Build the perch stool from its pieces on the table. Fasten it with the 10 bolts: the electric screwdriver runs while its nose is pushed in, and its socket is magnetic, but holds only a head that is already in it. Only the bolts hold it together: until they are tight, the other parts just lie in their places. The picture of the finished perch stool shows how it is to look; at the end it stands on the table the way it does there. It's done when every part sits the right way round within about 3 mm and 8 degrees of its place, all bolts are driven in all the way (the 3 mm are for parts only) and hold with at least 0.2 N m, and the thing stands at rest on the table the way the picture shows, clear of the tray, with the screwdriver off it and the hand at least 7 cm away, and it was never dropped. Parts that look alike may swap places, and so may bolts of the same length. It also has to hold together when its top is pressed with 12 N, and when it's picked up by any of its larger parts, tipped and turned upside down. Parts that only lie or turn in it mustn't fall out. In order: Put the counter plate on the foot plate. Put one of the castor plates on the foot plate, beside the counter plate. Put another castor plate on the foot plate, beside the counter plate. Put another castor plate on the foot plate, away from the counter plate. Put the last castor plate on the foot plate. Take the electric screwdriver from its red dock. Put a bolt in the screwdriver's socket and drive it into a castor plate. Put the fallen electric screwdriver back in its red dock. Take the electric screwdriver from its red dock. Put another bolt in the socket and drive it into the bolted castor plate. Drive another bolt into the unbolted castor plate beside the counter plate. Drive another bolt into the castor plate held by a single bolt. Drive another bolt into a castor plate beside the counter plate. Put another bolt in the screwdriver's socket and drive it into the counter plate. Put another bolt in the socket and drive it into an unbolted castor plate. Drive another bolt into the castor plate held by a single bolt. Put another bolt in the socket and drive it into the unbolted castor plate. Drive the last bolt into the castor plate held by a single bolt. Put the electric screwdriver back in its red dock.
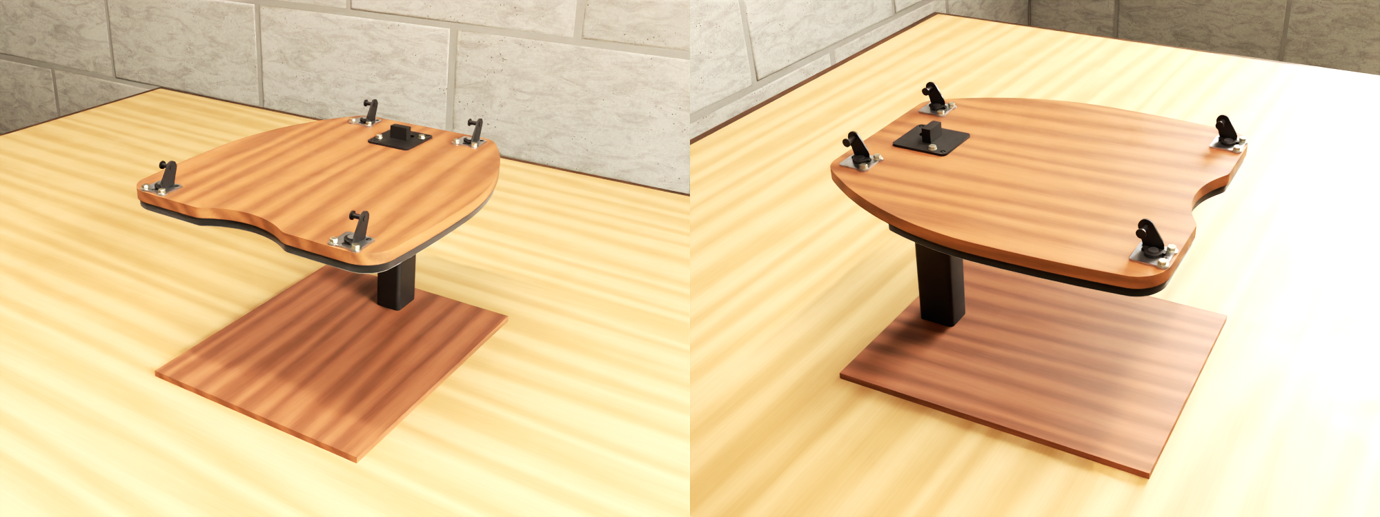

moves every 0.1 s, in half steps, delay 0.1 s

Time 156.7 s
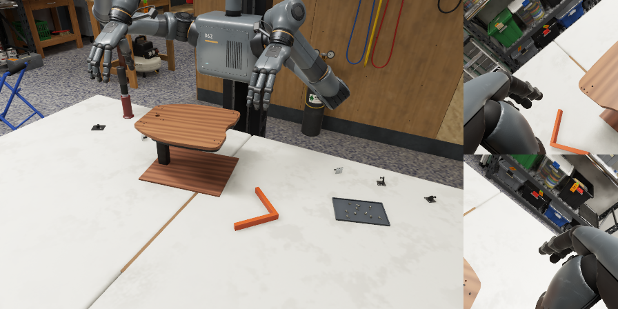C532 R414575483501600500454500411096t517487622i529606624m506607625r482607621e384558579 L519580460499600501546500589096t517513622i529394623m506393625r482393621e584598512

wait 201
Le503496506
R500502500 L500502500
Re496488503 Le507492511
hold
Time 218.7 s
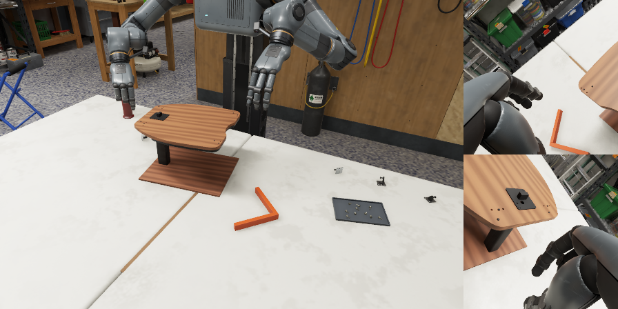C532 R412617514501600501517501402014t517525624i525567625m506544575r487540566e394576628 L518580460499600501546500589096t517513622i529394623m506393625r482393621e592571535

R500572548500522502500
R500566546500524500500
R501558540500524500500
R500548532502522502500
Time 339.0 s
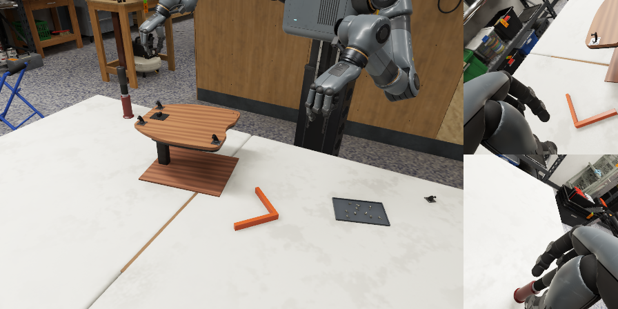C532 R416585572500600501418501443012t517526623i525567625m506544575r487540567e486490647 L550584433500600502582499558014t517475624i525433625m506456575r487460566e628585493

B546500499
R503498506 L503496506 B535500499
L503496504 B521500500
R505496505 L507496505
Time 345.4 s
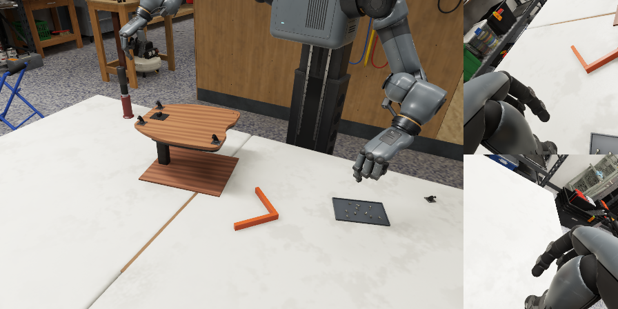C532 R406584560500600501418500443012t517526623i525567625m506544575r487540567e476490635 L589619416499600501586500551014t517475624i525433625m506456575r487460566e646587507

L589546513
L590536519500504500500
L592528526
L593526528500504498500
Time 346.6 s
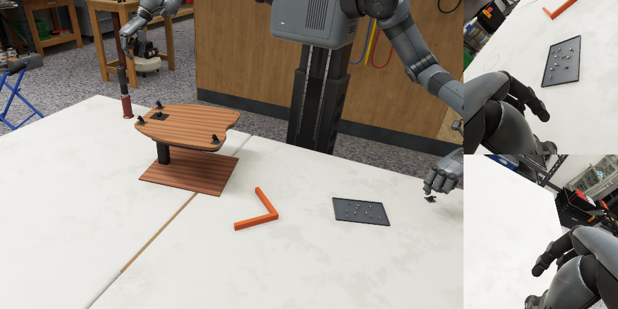C532 R406584560500600501418500443012t517526623i525567625m506544575r487540567e476490635 L647637432499600501590501543014t517475624i525433625m506456575r487460566e662578526

L543510513
L529508510
L516504504
hold
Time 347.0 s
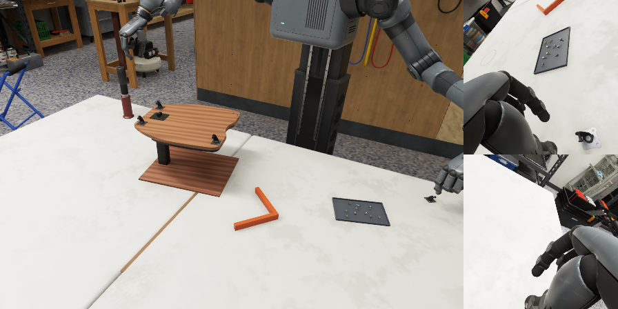C532 R406584560500600501418500443012t517526623i525567625m506544575r487540567e476490635 L655640434499600501591500542014t517475624i525433625m506456575r487460566e663577527

hold
hold
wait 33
L497506508
L494516517
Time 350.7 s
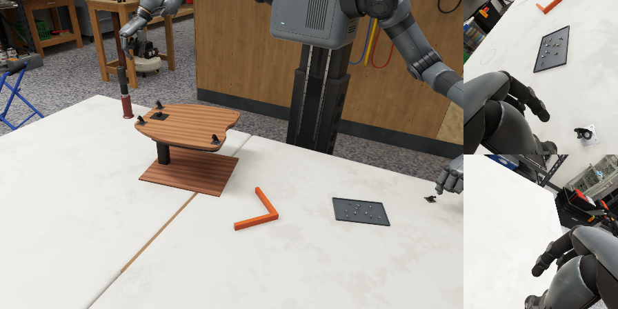C532 R406585560500600501418500443012t517526623i525567625m506544575r487540567e476490635 L655640434500600501591500542014t517475624i525433625m506456575r487460566e663577527

L493524525
L491530527
L494532519500498500500
L497528510
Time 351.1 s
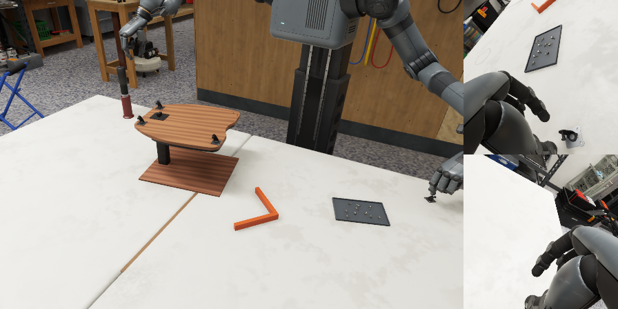C532 R406585561500600501418500443012t517526623i525567625m506544575r487540567e476490635 L653645440500600501591500542014t517475624i525433625m506456575r487460566e661578531

L498520502
L500512500
L502508498
L500506498
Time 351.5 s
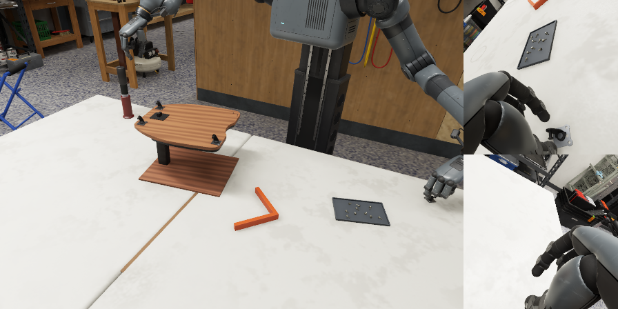C532 R406584560500600501418500443012t517526623i525567625m506544575r487540567e476490635 L653649440500600501590500543014t517475624i525433625m506456575r487460566e660579531

hold
L500502500
hold
L500504502
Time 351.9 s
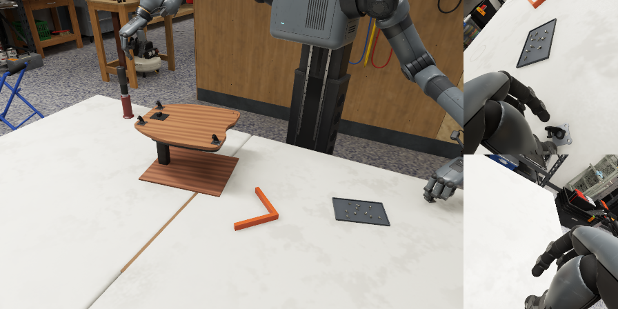C532 R406585560500600501418500443012t517526623i525567625m506544575r487540567e476490635 L653650440500600501590500543014t517475624i525433625m506456575r487460566e660579531

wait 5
Lt500498500i500501500
Lt500495500i499504500
hold
Lt500495500i499505500
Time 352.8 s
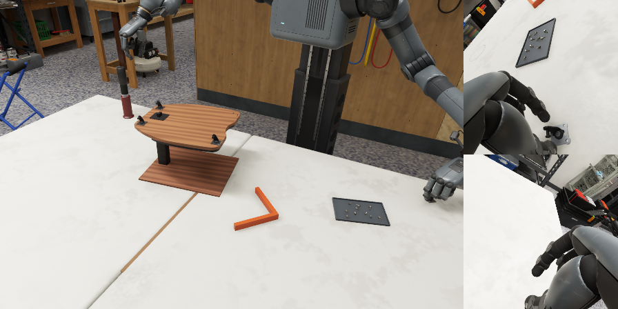C532 R406585560500600501418500443012t517526623i525567625m506544575r487540567e476490635 L653651440500600501590500543010t517472624i525435625m506456575r487460566e660579531

Lt500496500i499505500
Lt500496500i499505500
Lt500496500i499505500
Lt500496500i499505500
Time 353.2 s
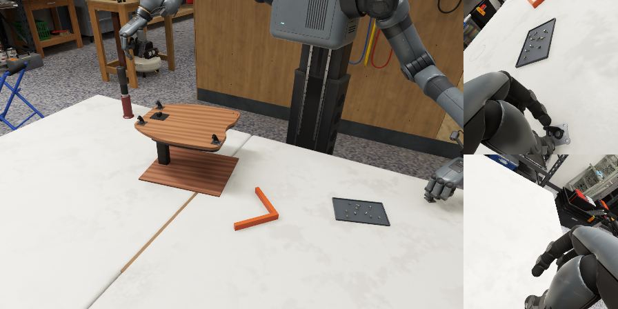C532 R406585560500600501418500443012t517526623i525567625m506544575r487540567e476490635 L653651440500600501590500543002t517467624i525441625m506456575r487460566e660579531

Lt501500500i500502500
Lt501496499i500504498m500500499
Lt501493498i500506497m500500497r500500497
hold
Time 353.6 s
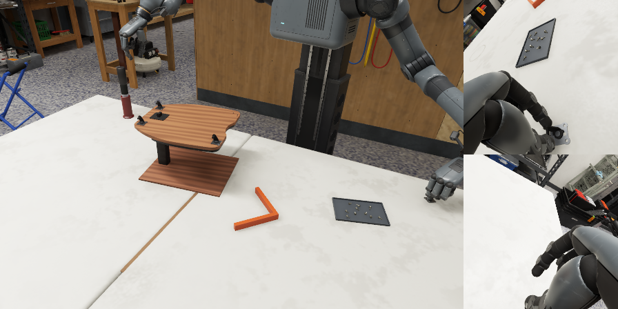C532 R406585560500600501418500443012t517526623i525567625m506544575r487540567e476490635 L653651440500600501590500543001t517466624i524442625m506456574r487460566e660579531

Lt501492498i500507498m500500497r500500497
Lm500500497r500500497
Lm500500497r500500497
Lm500500497
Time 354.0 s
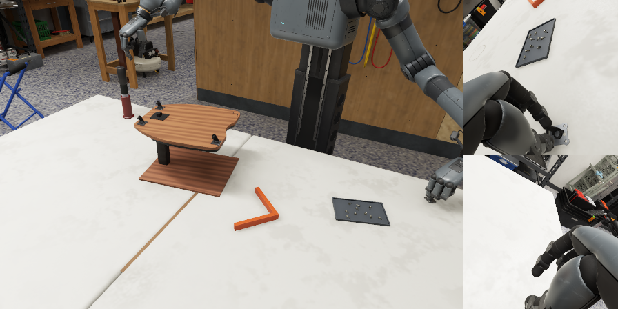C532 R406585560500600501418500443012t517526623i525567625m506544575r487540567e476490635 L653651440500600501590500543000t516465624i524443625m506456570r487460562e660579531

Lm500500497r500500497
L500496500m500500497r500499498
L496482500500502500500m500500497
L486464500500506500500r500499499
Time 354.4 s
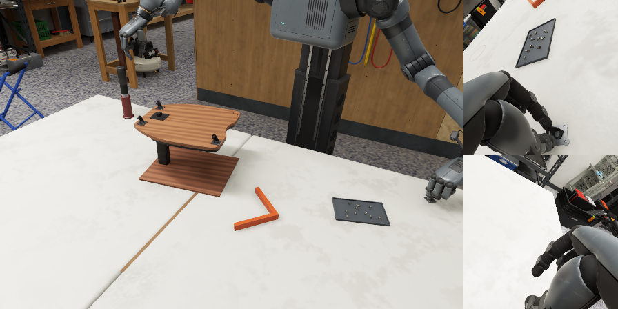C532 R406585560500600501418500443012t517526623i525567625m506544575r487540567e476490635 L653650440500600501591500543000t516465624i524443625m506456567r487459559e660579531

L466452502500516500500r500499499
L443448503500524500500
L425452503502528500500
L411454503502530502500
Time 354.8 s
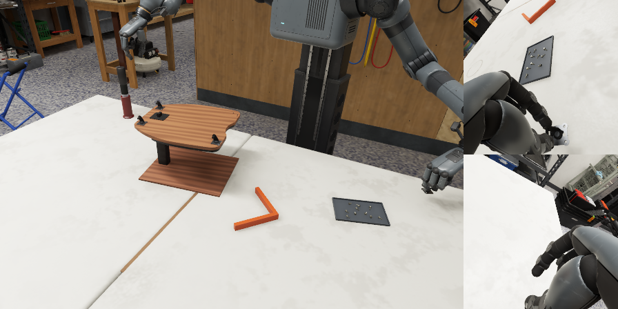C532 R406584561500600501418500443012t517526623i525567625m506544575r487540567e476490635 L644639441500600501596499530000t516465624i524443625m506456565r487458558e662577531

L407456501500530502500
L407458501500530500500
L407460505502530500500
L406458506502530502500
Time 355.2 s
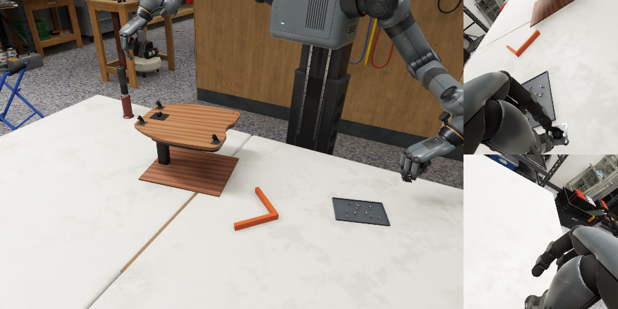C532 R406585560500600501418500443012t517526623i525567625m506544575r487540567e476490635 L623630441501600501600499507000t516465624i524443625m506456565r487458558e663577525

L410458509500530502500
L408458509500530500500
L406458510500530500500e482508449
L404458512500530502500
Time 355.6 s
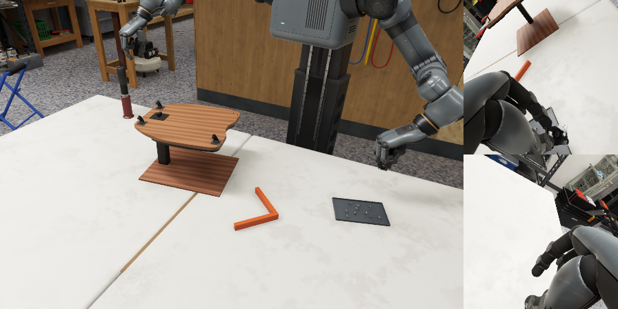C532 R406584560500600501418500443012t517526623i525567625m506544575r487540567e476490635 L602620444501600501599499483000t516465624i524443625m506456565r487458558e661578515

L405458516502528502500
L407458521502528500500
L408458525500530500500
L410458527500530502500
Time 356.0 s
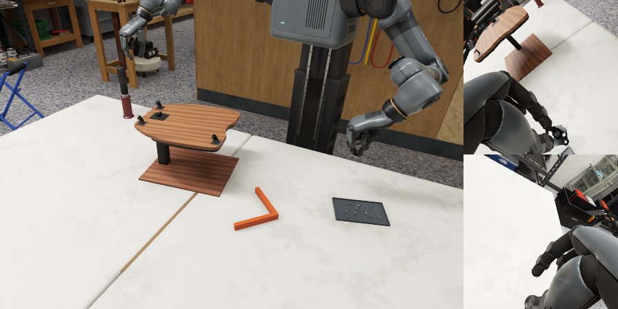C532 R406585560500600501418500443012t517526623i525567625m506544575r487540567e476490635 L581611448501600501592499462000t516465624i524443625m506456565r487458558e655579501

L408460525500530502500
L406460525500530500500
L406460525502528500500t502493498e436504434
L408460525502528502500
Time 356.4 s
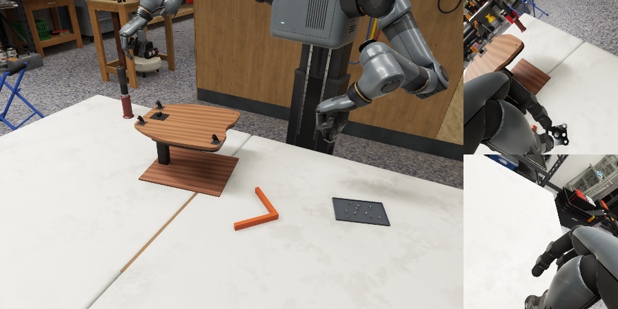C532 R406584560500600501418500443012t517526623i525567625m506544575r487540567e476490635 L561602454502600501581499441000t516465624i524443625m506456565r487458558e643579486

L408460527500530502500
L406458529500530502500e426480432
L406460527500528502500e424470432
L404460524500528500500
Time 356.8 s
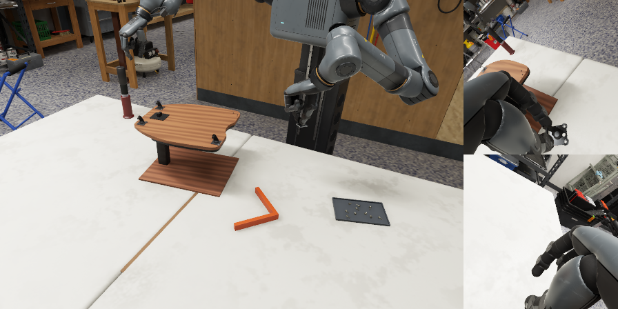C532 R406584560500600501418500443012t517526623i525567625m506544575r487540567e476490635 L540593460502600501565499424000t516465623i524442625m506456565r487458558e626575471

L406462523502530500500e408464446
L408466525502530502500e411458455
L411474535500528502500
L415486550500528502500
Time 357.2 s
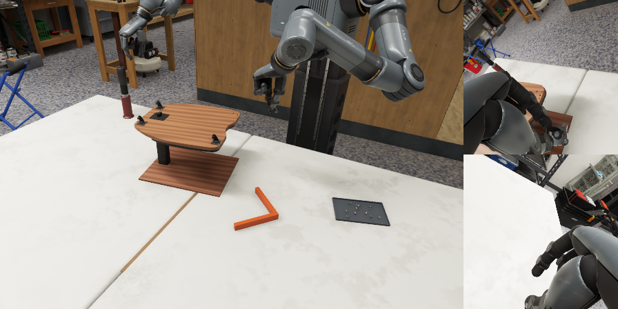C532 R406584560500600501418500443012t517526623i525567625m506544575r487540567e476490635 L520586465502600501546500411000t516465623i524442625m506456565r487458558e605567462

L425502565500530502500
L437516573500530502500
L451526572500528502500
L461532568500528502500
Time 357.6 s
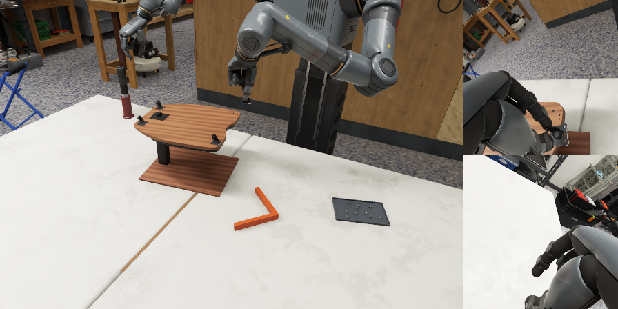C532 R406585561500600501418500443012t517526623i525567625m506544575r487540567e476490635 L504587480502600500525500403000t516465623i524442625m506456565r487458558e588566464

L466528560500528502500
L471522551500528502500
L477516539500522500500
L484512530502516500500
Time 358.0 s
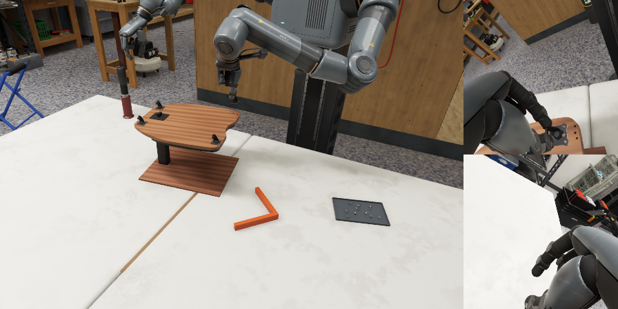C532 R406585560500600501418500443012t517526623i525567625m506544575r487540567e476490635 L497593492502600500504499400000t516465623i524442625m506456565r487458558e578566468

L494506517
hold
hold
L500500498
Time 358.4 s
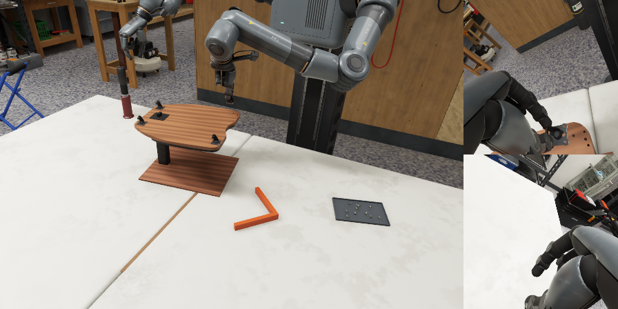C532 R406585560500600501418500443012t517526623i525567625m506544575r487540567e476490635 L495594495502600500499500400000t516465623i524442625m506456565r487458558e577566469

Lt503494498
hold
hold
hold
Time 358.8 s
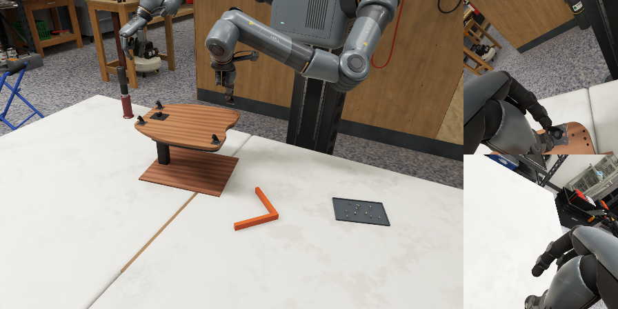C532 R406585560500600501418500443012t517526623i525567625m506544575r487540567e476490635 L495594495502600500499500400000t517465623i524443625m506456565r487458558e577566469

hold
L502502498
L511510491500494500500t501493499
L518520486500490498500
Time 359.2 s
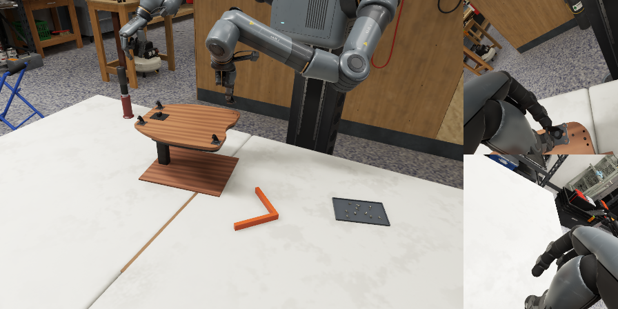C532 R406585560500600501418500443012t517526623i525567625m506544575r487540567e476490635 L496595495501600500499500400000t517465623i524443625m506456565r487458558e578566469

L520528484502490498500t501493498
L518528488502490498500
L508524499502490498500
L499518506502492498500
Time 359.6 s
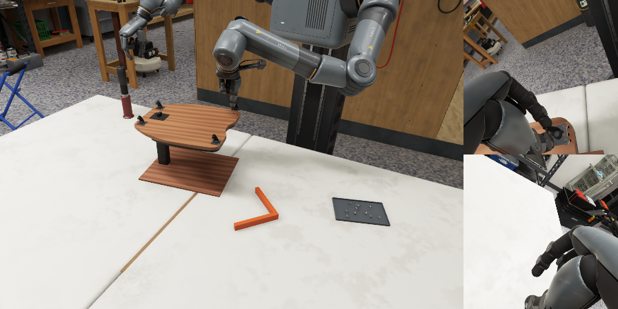C532 R406584560500600501418500443012t517526623i525567625m506544575r487540567e476490635 L500600492503600502508502400000t517465623i524442625m506456565r487458558e583570469

L497512506
L498508504500498500500
hold
L500502502
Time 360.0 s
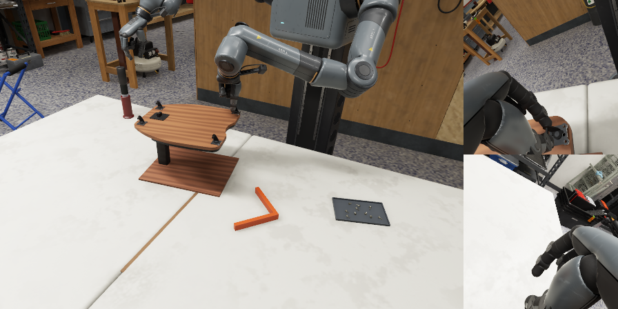C532 R406585561500600501418500443012t517526623i525567625m506544575r487540567e476490635 L499603493503600503511502401000t517465623i524442625m506456565r487458558e583570469

L500502502
hold
hold
hold
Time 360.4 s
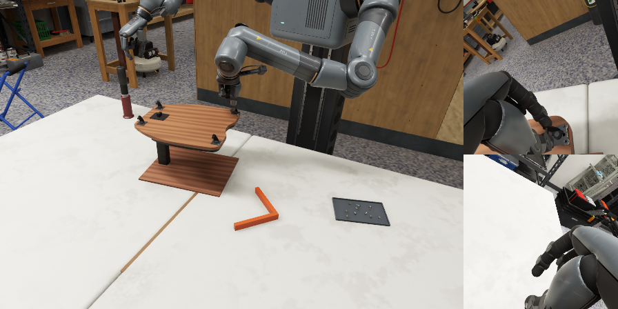C532 R406585560500600501418500443012t517526623i525567625m506544575r487540567e476490635 L499603494503600503511502401000t517465623i524442625m506456565r487458558e583570470

hold
hold
L500500500
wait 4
L500500502500504500500
L500502502500508500500
L500504502
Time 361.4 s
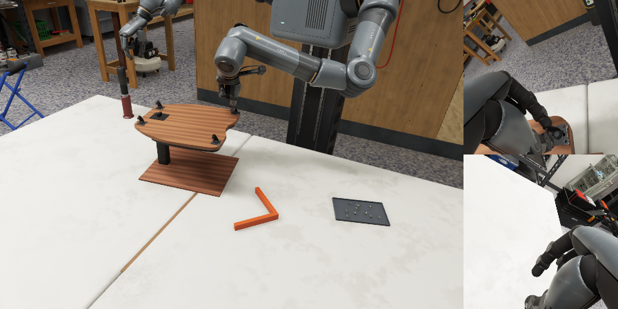C532 R406585560500600501418500443012t517526623i525567625m506544575r487540567e476490635 L499604494503600503508502400000t517465623i524442625m506456565r487458558e583570470

L498504502
L498504502
hold
L500502502
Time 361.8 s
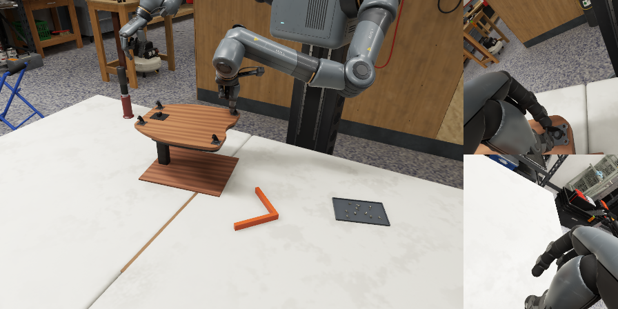C532 R406585560500600501418500443012t517526623i525567625m506544575r487540567e476490635 L498605494503600503507502400000t517465623i524442625m506456565r487458558e582570470

L500504502
hold
L500504500
L500504500
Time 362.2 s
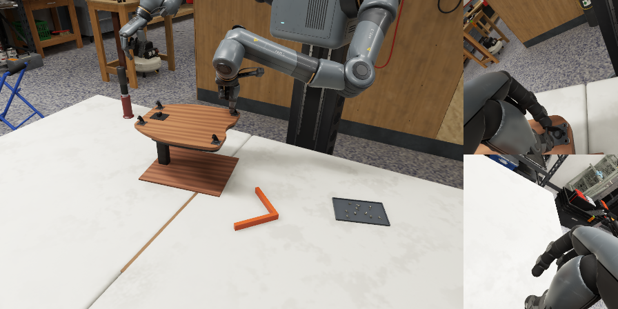C532 R406585560500600501418500443012t517526623i525567625m506544575r487540567e476490635 L498605494503600503507502400000t517465623i524443625m506456565r487458558e582570470

L500500500
hold
hold
hold
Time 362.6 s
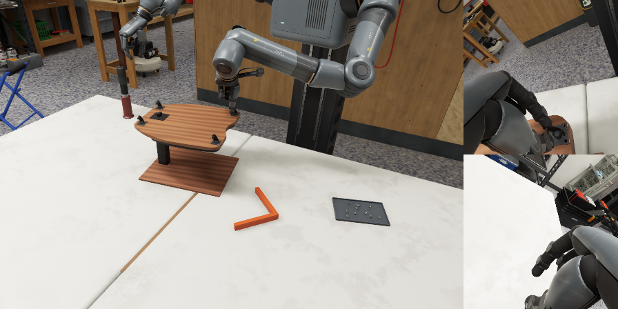C532 R406585560500600501418500443012t517526623i525567625m506544575r487540567e476490635 L498605495503600503507502400000t517465623i524443625m506456565r487458558e582570470

hold
hold
hold
hold
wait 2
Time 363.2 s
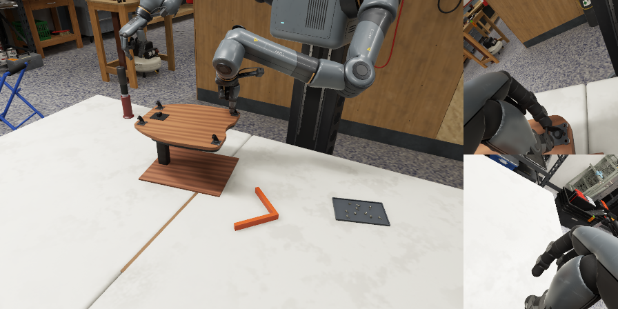C532 R406585560500600501418500443012t517526623i525567625m506544575r487540567e476490635 L498605495503600503507502400000t517465623i524443625m506456565r487458558e582570470

hold
L500500498500502500500
L498500498500504500500
Lt501494499
L498502498500498500500
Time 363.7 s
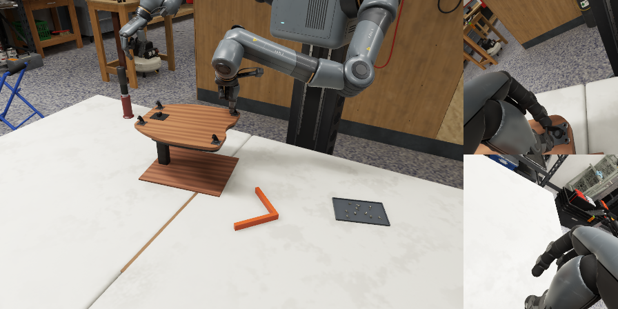C532 R406585561500600501418500443012t517526623i525567625m506544575r487540567e476490635 L498605494503600503505502400000t517465623i524442625m506456565r487458558e581570470

L498502498500494500500
L500502498498488500500
L502502498500490500500
Lt502494498
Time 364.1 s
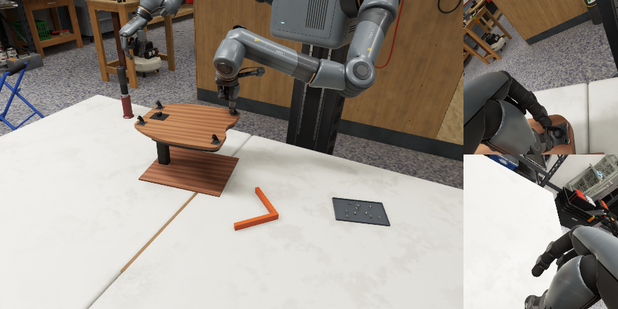C532 R406584561500600501418500443012t517526623i525567625m506544575r487540567e476490635 L498605494503600502512502401000t516465624i524442625m506456565r487458558e583571470

L502502498500504500500
L502502500500514500500
L500500500500516500500
L498500498500502500500
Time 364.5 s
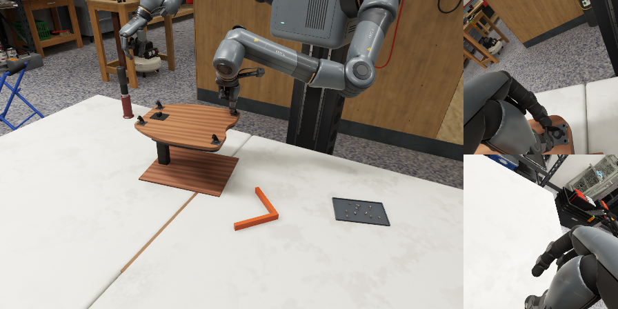C532 R406585561500600501418500443012t517526623i525567625m506544575r487540567e476490635 L498605494503600502504502400000t517465623i524442625m506456565r487458558e581570470

L498502498500492500500
hold
hold
hold
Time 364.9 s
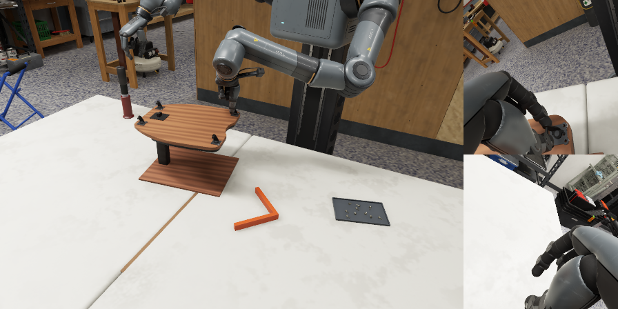C532 R406584561500600501418500443012t517526623i525567625m506544575r487540567e476490635 L498605494503600503508502400000t517465623i524442625m506456565r487458558e582570470

hold
hold
hold
Lt501496499i499506498
